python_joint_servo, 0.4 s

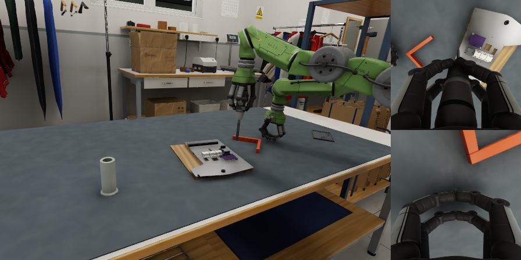R joints -22 37 28 16 25 -92 28, 631 8 10, 9 -1 -100, 93 37 8, 0, tips 19 -7 130, 18 6 130, -18 5 130, -18 -6 130. L joints 8 9 81 19 54 -141 -35, 573 272 200, 0 1 -100, -16 99 1, 1, tips 22 6 142, 18 -11 144, -18 -9 144, -18 16 145. Torso joints 690. Base. Camera -128 909 404, 81 -50 -31, -51 -86 6
right.servo_j([-0.378, 0.648, 0.490, 0.283, 0.432, -1.607, 0.487])
right.gripper.move(0.000)
right.move_thumb(0.019, -0.007, 0.130)
right.move_index(0.018, 0.006, 0.130)
right.move_middle(-0.018, 0.005, 0.130)
right.move_ring(-0.018, -0.006, 0.130)
left.servo_j([0.146, 0.157, 1.418, 0.335, 0.947, -2.458, -0.613])
left.gripper.move(0.001)
left.move_thumb(0.022, 0.006, 0.142)
left.move_index(0.018, -0.011, 0.144)
left.move_middle(-0.018, -0.009, 0.144)
left.move_ring(-0.018, 0.016, 0.145)
torso.move(0.690)
base.move(0.000, 0.000, 0.000)

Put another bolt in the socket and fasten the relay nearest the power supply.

right.servo_j([-0.379, 0.625, 0.526, 0.305, 0.452, -1.655, 0.507])
right.move_thumb(0.019, 0.001, 0.125)
right.move_index(0.018, -0.007, 0.121)
right.move_middle(-0.018, -0.008, 0.122)
right.move_ring(-0.018, 0.007, 0.122)
left.servo_j([0.146, 0.159, 1.424, 0.330, 0.951, -2.463, -0.609])
left.gripper.move(0.000)
left.move_thumb(0.018, -0.004, 0.137)
left.move_index(0.018, 0.012, 0.131)
left.move_middle(-0.018, 0.012, 0.131)
left.move_ring(-0.018, -0.011, 0.131)
torso.move(0.688)
